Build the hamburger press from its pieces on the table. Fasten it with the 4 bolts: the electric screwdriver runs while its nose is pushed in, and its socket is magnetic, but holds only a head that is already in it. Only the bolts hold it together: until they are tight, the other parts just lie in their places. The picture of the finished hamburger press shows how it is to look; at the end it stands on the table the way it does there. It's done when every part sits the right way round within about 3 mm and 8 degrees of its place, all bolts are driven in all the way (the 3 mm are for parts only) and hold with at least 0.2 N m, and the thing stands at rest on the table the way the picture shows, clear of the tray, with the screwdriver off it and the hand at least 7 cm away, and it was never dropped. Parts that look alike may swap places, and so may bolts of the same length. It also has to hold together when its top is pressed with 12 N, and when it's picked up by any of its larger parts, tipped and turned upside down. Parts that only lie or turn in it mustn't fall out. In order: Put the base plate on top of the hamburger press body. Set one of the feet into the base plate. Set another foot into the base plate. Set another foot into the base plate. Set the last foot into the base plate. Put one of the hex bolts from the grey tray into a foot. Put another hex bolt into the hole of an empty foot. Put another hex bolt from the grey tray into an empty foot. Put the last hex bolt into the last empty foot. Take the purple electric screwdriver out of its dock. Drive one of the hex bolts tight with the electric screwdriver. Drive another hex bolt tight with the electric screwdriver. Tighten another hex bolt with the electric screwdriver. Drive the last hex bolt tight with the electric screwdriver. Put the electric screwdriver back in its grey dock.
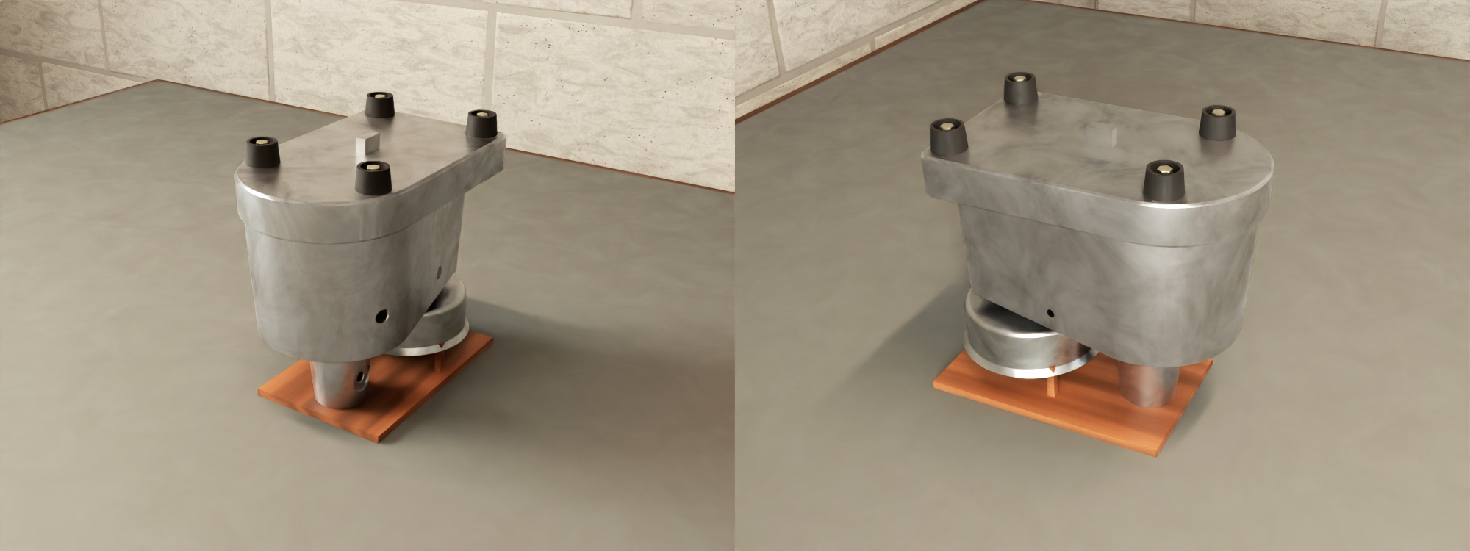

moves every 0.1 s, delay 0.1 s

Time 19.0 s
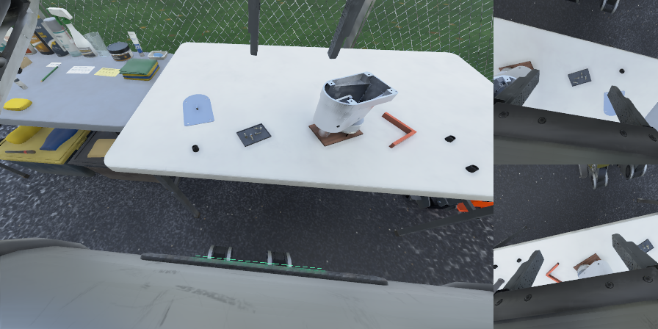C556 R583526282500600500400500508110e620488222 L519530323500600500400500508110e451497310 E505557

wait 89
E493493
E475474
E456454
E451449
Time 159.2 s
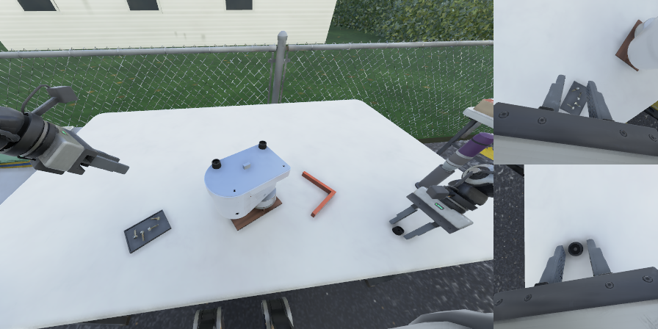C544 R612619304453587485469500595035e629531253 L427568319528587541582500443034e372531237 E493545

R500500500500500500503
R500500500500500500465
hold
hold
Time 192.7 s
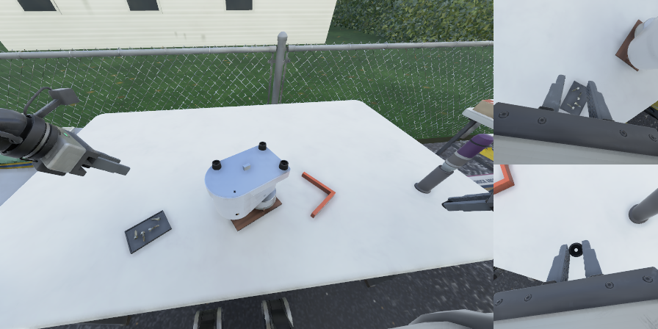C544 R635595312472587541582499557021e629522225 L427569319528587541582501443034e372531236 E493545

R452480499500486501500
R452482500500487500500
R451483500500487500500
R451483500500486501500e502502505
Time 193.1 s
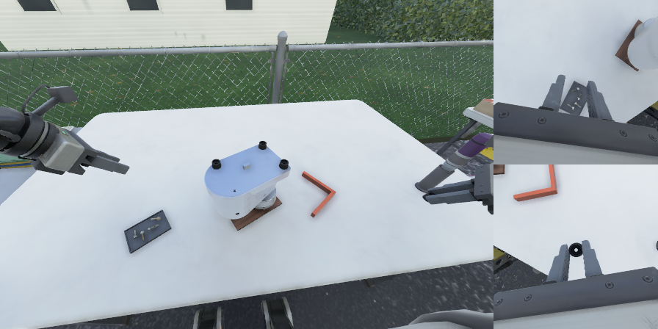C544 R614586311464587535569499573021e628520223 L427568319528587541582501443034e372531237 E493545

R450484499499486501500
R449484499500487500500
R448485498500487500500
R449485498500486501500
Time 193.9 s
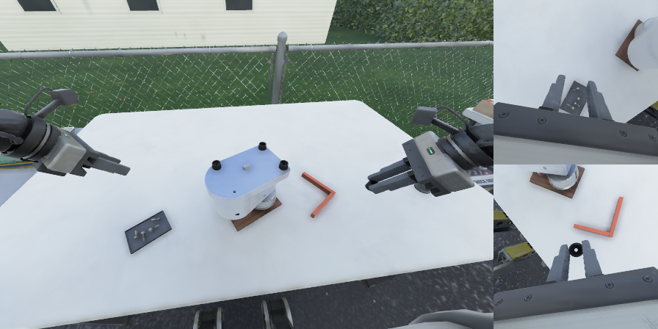C544 R569573310453587517534500594021e630523238 L427569319528587541582501443034e372531236 E493545

R451487498500487501500
R450488499500487501500
R450489500500488500500
R450489499500488500500e481508556
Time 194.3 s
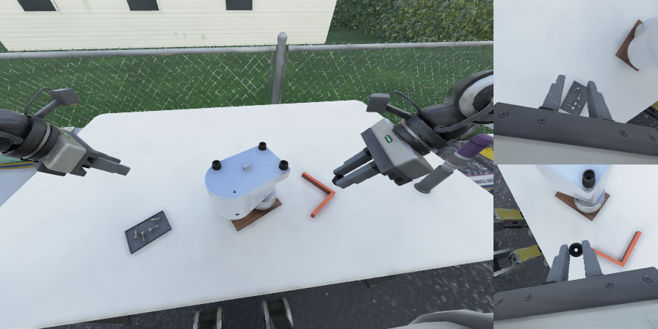C544 R547567309451587508515500599021e628529258 L427569319528587541582501443034e372531236 E493545

R450489499500487501500
R450490499500487500500
R449493498500488500500
R448496497500488501500e460500547
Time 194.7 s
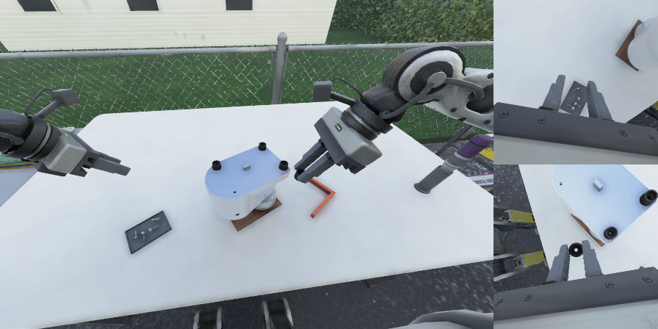C544 R525563309451587498496500600021e617533283 L427569319528587541582501443034e372531236 E493545

R450499496500489501500 Le500501500
R457501497500491500500
R467503498500494501500
R479505499
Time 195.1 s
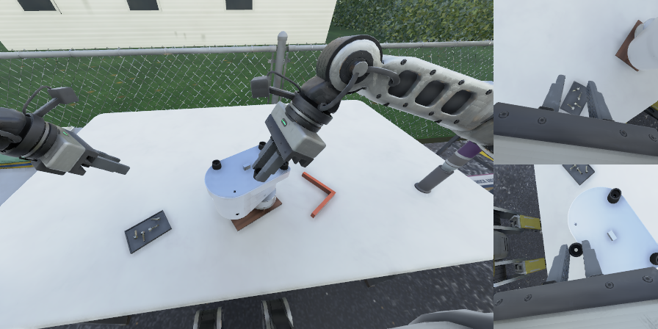C544 R504562307452587489479500598021e600532301 L427569319528587541582501443034e372531236 E493545

R489504499501499500500
R496502500
R499500500500500500500
R500500500
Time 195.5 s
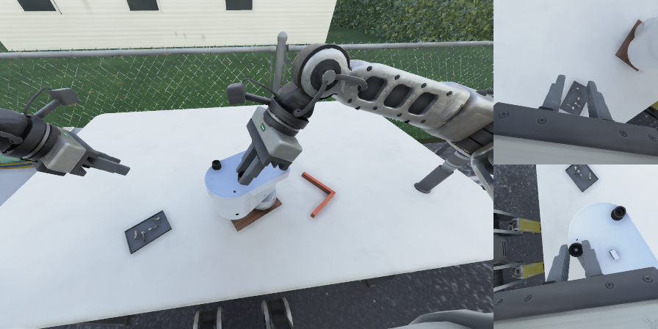C544 R498563307452587489477500597021e594532304 L427569319528587541582500443034e372531236 E493545

hold
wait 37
R499502500
R497505500
R493510499
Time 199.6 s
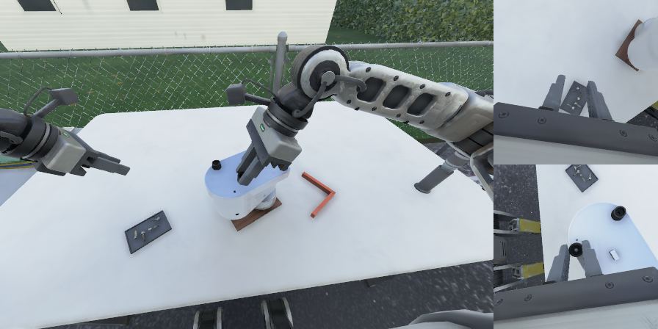C544 R498564307452587489477500597021e594533304 L427569319528587541582501443034e372531236 E493545

R489514497
R490515497
R493513498
R497510499
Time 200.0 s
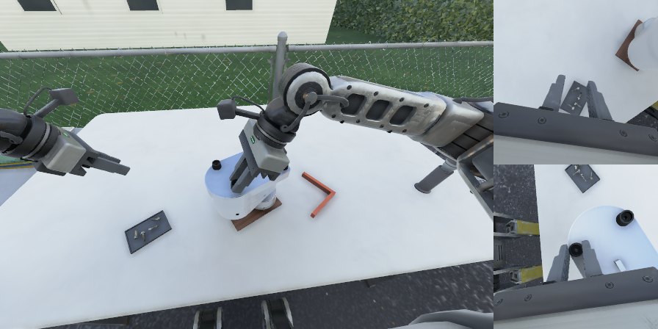C544 R494570306452587488477500597021e591535306 L427569319528587541582500443034e372531236 E493545

R499507499
R500504500
R500503500
hold
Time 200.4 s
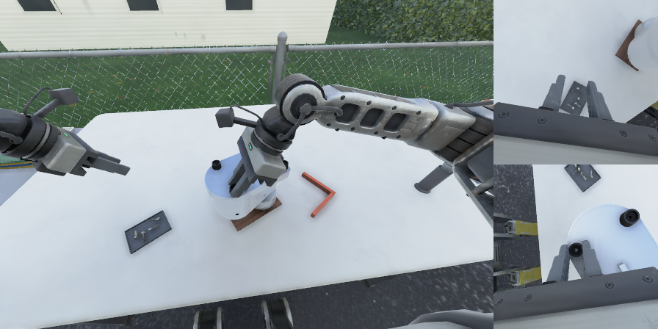C544 R493573306452587489477500597021e591537306 L427569319528587541582500443034e372531236 E493545

R500501500500500500515
R500501500500500500513
hold
hold
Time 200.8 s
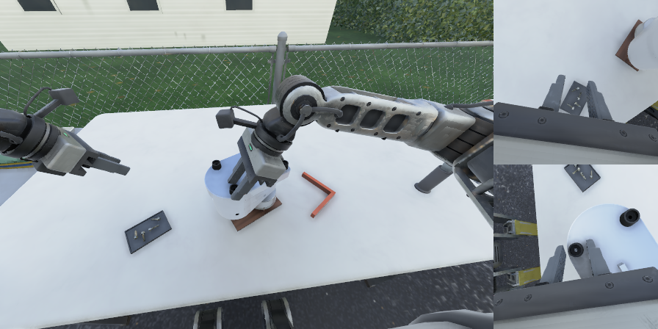C544 R493573306452587489477500597034e591537306 L427569319528587541582500443034e372531236 E493545

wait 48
L500500500500500500503
R501498500 L500502499499498501500
R503494501 L499504498497494502493
R506488502 L498509495492489503500
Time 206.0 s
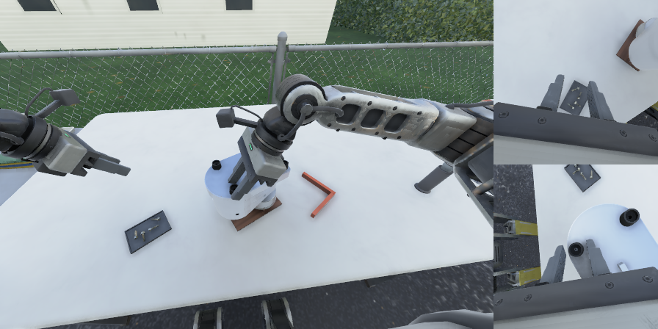C544 R493572306452587489477500597034e591537306 L427569319526587541583501445037e372531237 E493545

R510484503 L497515492488484505494
R518481506 L496521489484478506500
R526481509 L496525486481474507496
R534485511499500500500 L497528483479473505500
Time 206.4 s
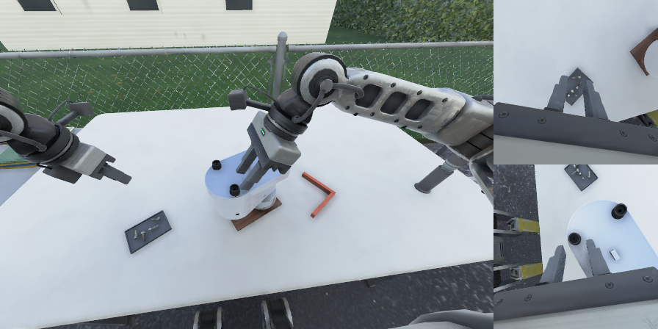C544 R500565308452587489477499597034e595534304 L425577315510596528595498470022e373532243 E493545

R540490514 L498530481479472503496
R543496515 L499531480478472501500
R545501516 L501532481478472499496
R545504517 L502534482480474497500
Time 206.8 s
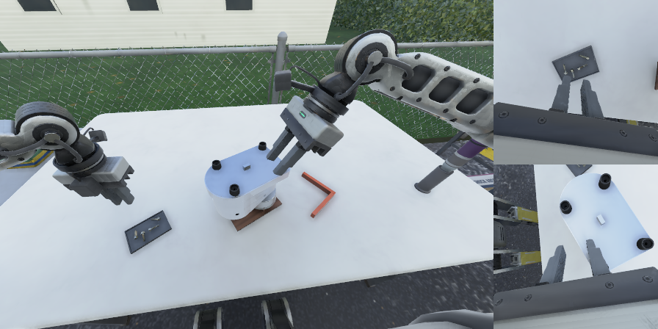C544 R517561314451587488477500597034e607533295 L424590307502600497599498512014e376536252 E493545

R544505518 L502536483482476495500
R545506518 L502534486485479495500
R546507517 L502529490489484496500
R545507516 L501521494494491497500e501504501
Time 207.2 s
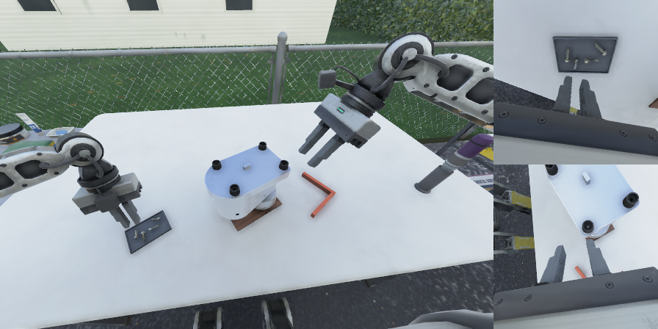C544 R537564322451586488477500597034e616534284 L425605300514596474589500546014e378542255 E493545

R544507517e510496483 L500514497497496499503
R544507517 L499507499499498500500e501501500
R544508516 L500503500500500500495
R539507514 L500501500500500500500
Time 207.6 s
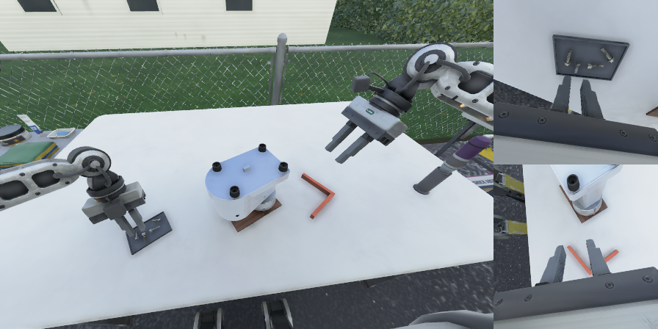C544 R557568329451586488477500597034e621534276 L425612298517594471586500551017e378544255 E493545

R532504511 L500498501
R522504507
R513503505
R506502503
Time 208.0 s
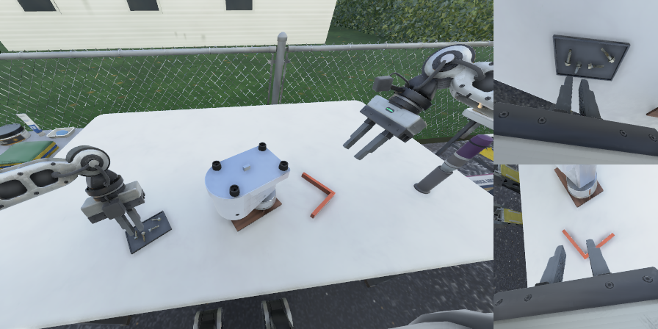C544 R569569333451586488477500597034e622534274 L425611299517594471586500551012e378544255 E493545

hold
R500500500
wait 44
L501501499
L501504498500501500500
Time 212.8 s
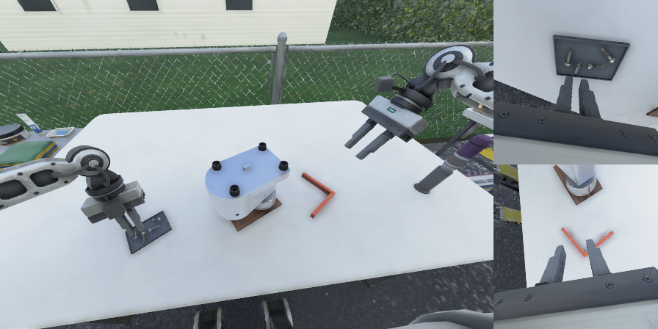C544 R570570334452587488477500597034e622534274 L425611299517594471586500551012e378544255 E493545

L502509497500502500500
L503514495500503499500
L504516494500504500500
L503515495500503500500
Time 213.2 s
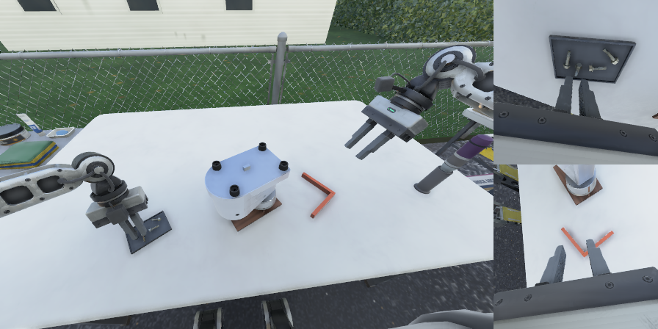C544 R570570334452587488477500597034e622534274 L426616297517594470588500548012e379545255 E493545

L502512497
L500509499
L500505501
L500503501
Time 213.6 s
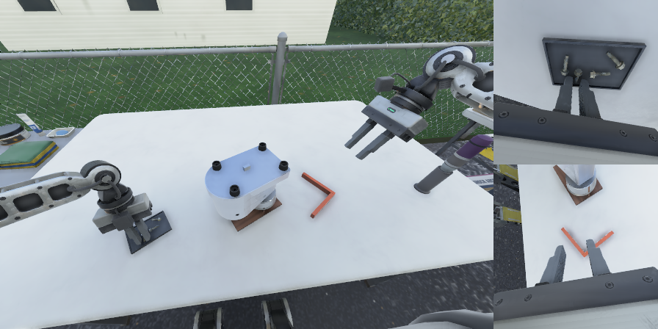C544 R570570334452587488477500597034e622534274 L427620296516594470589500546012e379548255 E493545

L500502500
hold
L500500500500500500507
hold
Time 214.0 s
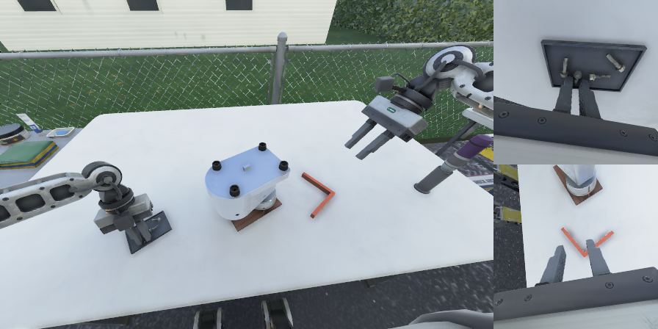C544 R570570334452587488477500597034e622534274 L427621296516594470589500547012e380548255 E493545

hold
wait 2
L499500502
L497500504
L496500506
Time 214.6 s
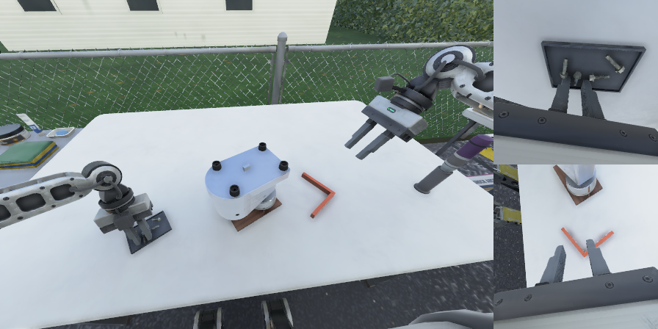C544 R570570334452587488477500597034e622534274 L427621296516594470588500547019e380548255 E493545

L496500507
L497500507
L498500506
L498500503
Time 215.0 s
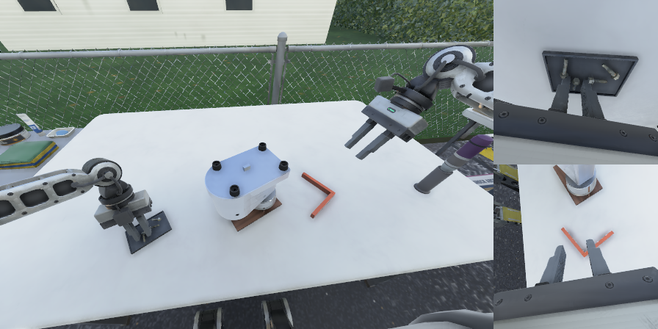C544 R570570334452587488477500597034e622534274 L425621299516594470588500547019e380548257 E493545

L499501501
hold
hold
L500501500500500500481
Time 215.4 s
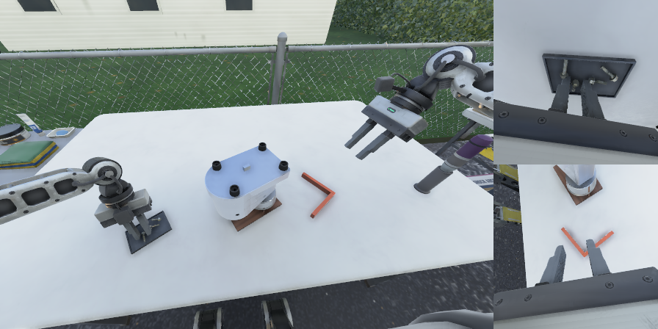C544 R570570334452587488477500597034e622534274 L425621300516594470589500547019e380548257 E493545

hold
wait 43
L500499500
L500496500
L500489500500501500500
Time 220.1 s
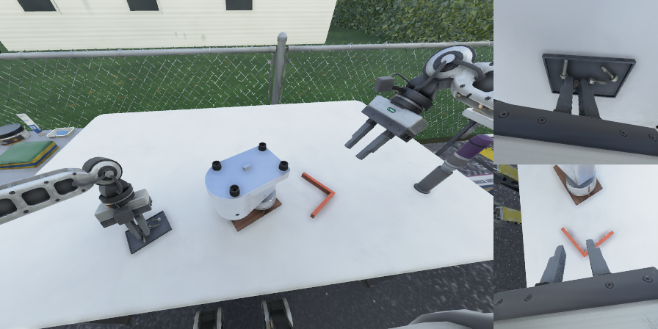C544 R570570334452587488477500597034e622534274 L425621300516594470589500546010e381548257 E493545

L501481500501502501500
L503473500502504501500
L507465502503507501500
L513460503504510502500
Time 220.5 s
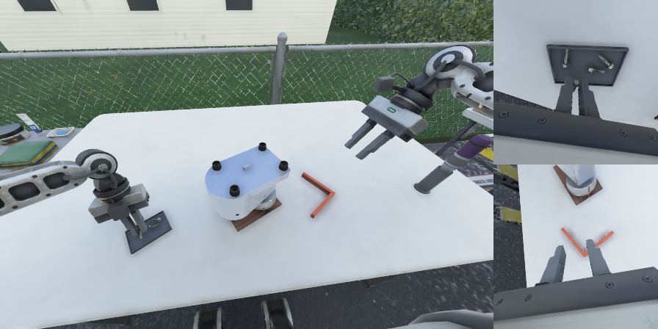C544 R570570334452587488477500597034e622534274 L425613300514595471590500544010e379545256 E493545

L519458504506513502500
L524459506507516502500
L529463508508518502500
L534466509509519502500e514487527
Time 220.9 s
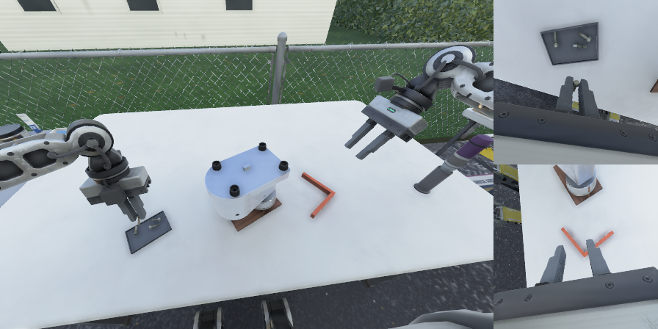C544 R570570334452587488477500597034e622534274 L433595302506597478597499526010e381541261 E493545

Re501496499 L537468509510520501500
L539470509510521500500
L541473510511521499500
L543475510511521498500
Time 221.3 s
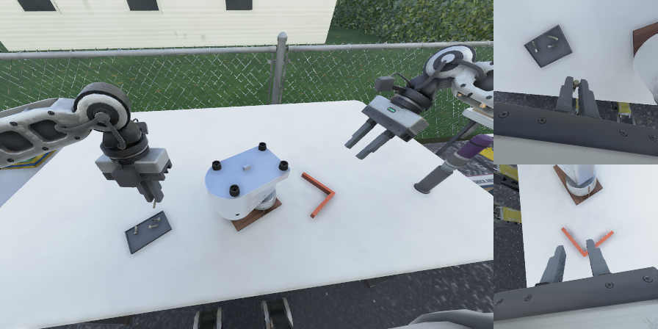C544 R570569334452587488477500597034e622533274 L449581306499600492600500495010e388535273 E493545

L544477510511522497500
L544479511511522496500
L546480512511522494500
L547482512511522493500
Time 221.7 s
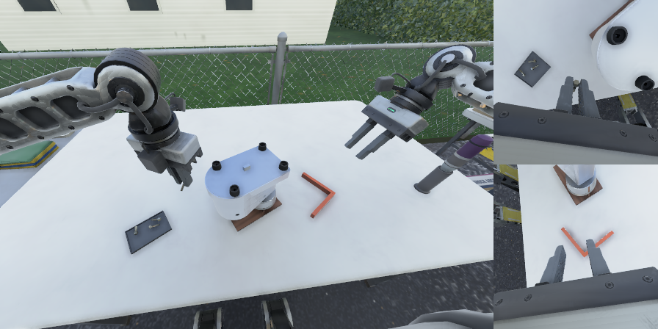C544 R570569334452587488477500597034e622533274 L468570311503600509593500463010e399531285 E493545

L547484512510521493500
L548486512510521493500
L551488511510522491500
L552491511509522490500
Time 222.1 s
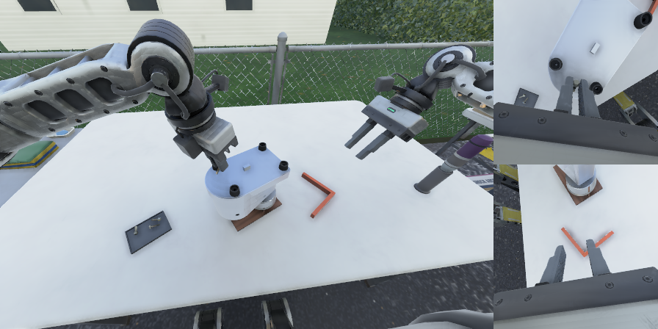C544 R570569334452587488477500597034e622533274 L489563316518596520576500435010e411529292 E493545

L551496511507520491500
L547502510506517492500
L539507509505513493500
L528508508503508495500
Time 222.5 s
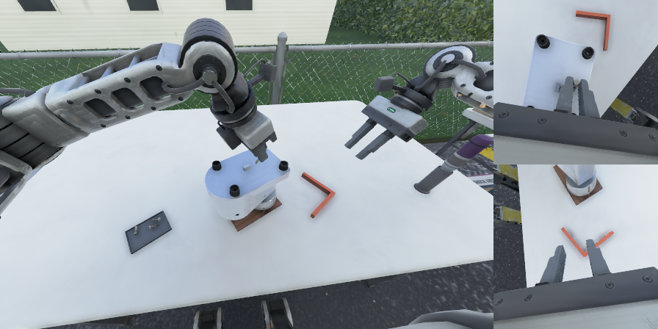C544 R570570334452587488477500597034e622533274 L511561321536590523553500415010e423532297 E493545

L517508506501504497500
L509506503
L503503501
hold
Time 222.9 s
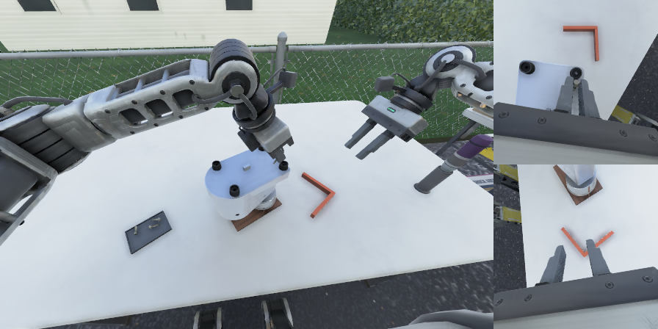C544 R570569334452587488477500597034e622533274 L520564323543588522545500411010e428535299 E493545

hold
hold
hold
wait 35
L504501502
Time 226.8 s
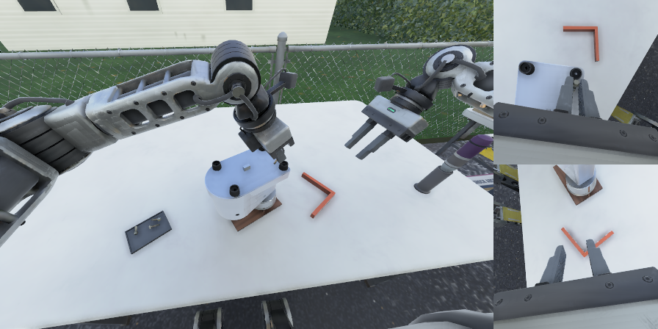C544 R570569334452587488477500597034e622533274 L520564323542588522546500411010e428535299 E493545

L512503505501500500500
L516505507502500501500
L514506507
L509506505
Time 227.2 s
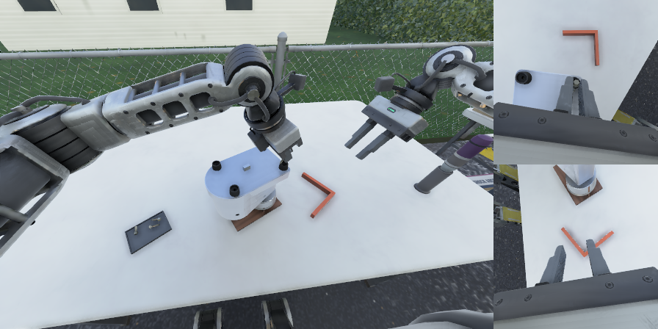C544 R570570334452587488477500597034e622533274 L525566326542588523546502411010e432535300 E493545

L504506502
L501504501
L500504500
L500504501
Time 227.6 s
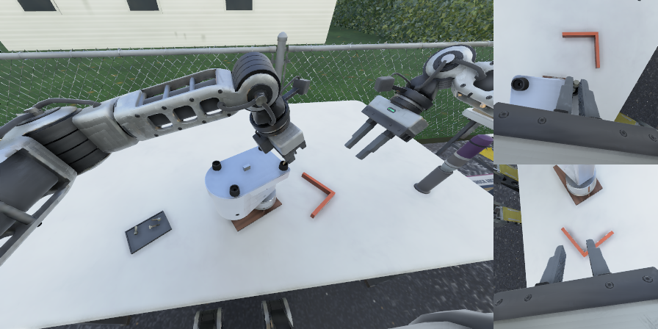C544 R570569334452587488477500597034e622533274 L527568327542588524546502411010e435536300 E493545

L500502502
L500501502
hold
L501502500
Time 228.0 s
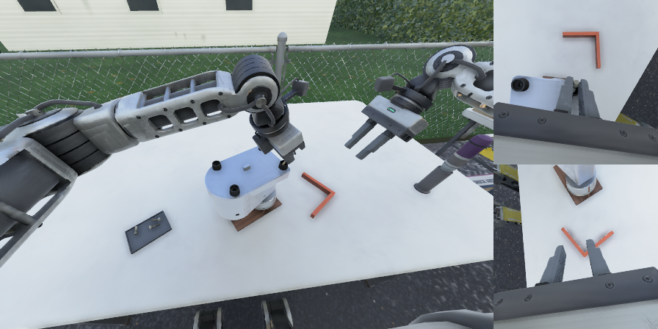C544 R570569334452587488477500597034e622533274 L527569327542588523546502411010e435536300 E493545

L502502498
L502502497501500497500
L500501497504501490500
L498500498507501484500
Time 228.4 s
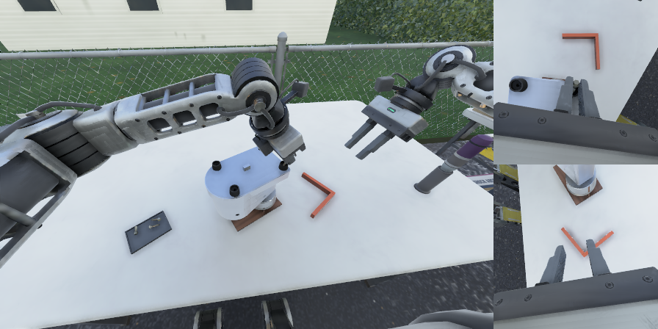C544 R570570334452587488477500597034e622533274 L527569327545586525546502411010e434537300 E493545

L497500498508501483500
L496500499508500483500
L496500499508500483500
L496500499509501483500
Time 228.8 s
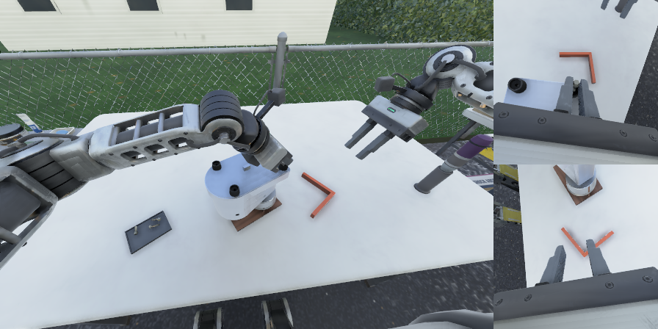C544 R570569334451587488477500597034e622533274 L525569326565568535546502411010e422546295 E493545

L497501499509501483500
L498501499507500486500
L498500499
L499499500501500498500
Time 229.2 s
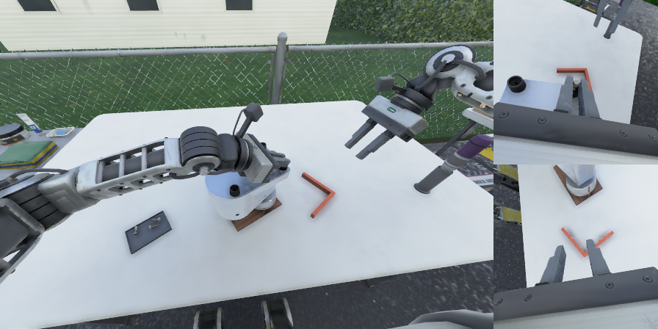C544 R570569334452587488477500597034e622533274 L524569325578548541545502411010e414558287 E493545

Le499497502
hold
hold
hold
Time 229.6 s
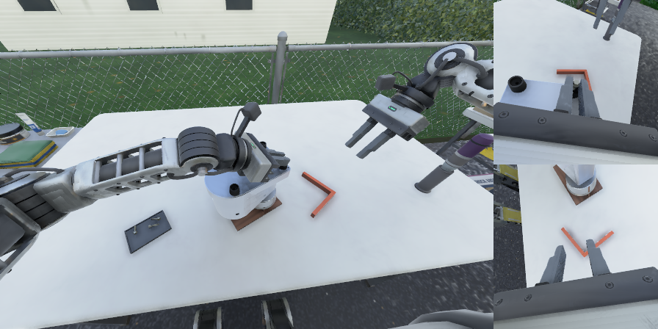C544 R570569334452587488477500597034e622533274 L524568326578547541545502411010e413557287 E493545

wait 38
L501501500
hold
L501501500
hold
L501500500500500500514
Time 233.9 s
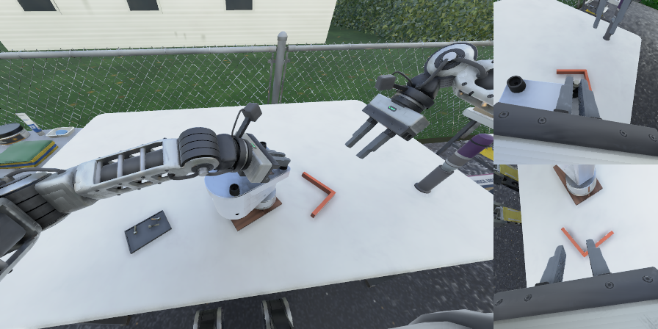C544 R570569334452587488477500597034e622533274 L524568326578547541545502411010e413557287 E493545

L500500500500500500507
hold
hold
hold
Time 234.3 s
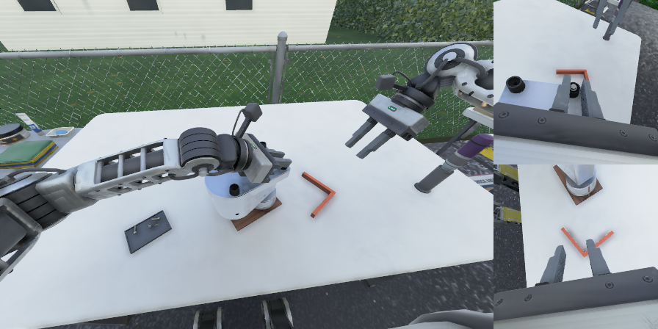C544 R570569334452587488477500597034e622533274 L525568326578547541545502411017e413557287 E493545

hold
hold
hold
hold
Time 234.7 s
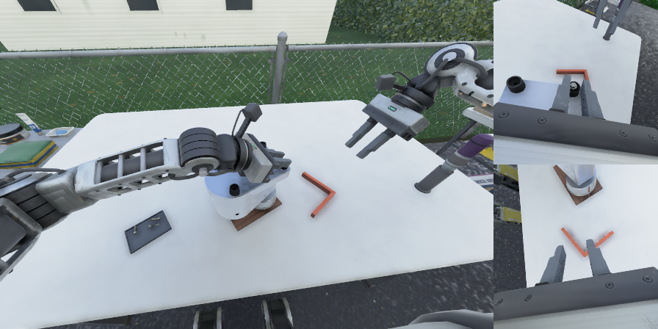C544 R570569334452587488477500597034e622533274 L525568326578547541545502411017e413558287 E493545

hold
hold
hold
hold
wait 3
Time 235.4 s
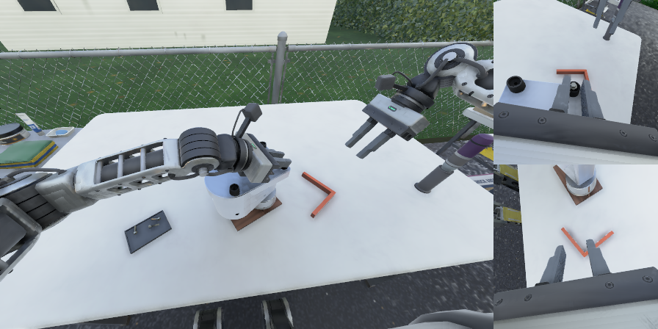C544 R570569334452587488477500597034e622533274 L525568326578547541545502411017e413557287 E493545

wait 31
L498497499
L495493497499501501500
L489489494498503502500
L481487491497505504500
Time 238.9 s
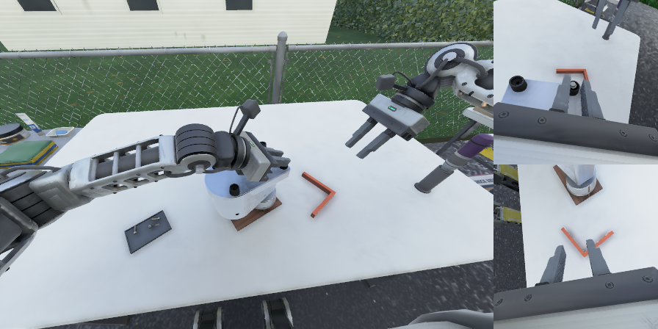C544 R570569334452587488477500597034e622533274 L523566325578549539544502410017e412556287 E493545

L470486488496509508500
L462488485495513512500
L457493482495517515500
L454500481496519516500
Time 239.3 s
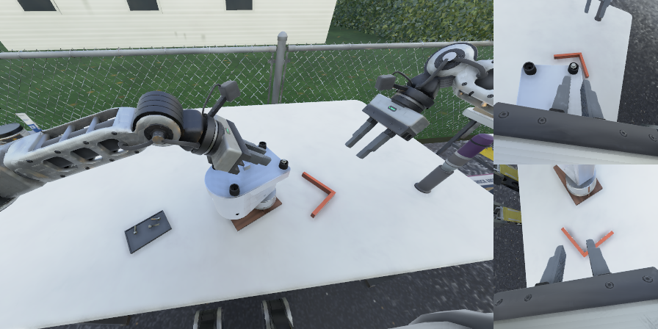C544 R570569334452587488477500597034e622533274 L509561319575561525530501405017e402545285 E493545

L451505483497520517500
L450509484498520519500
L450512485499520519500
L450515486500520519500
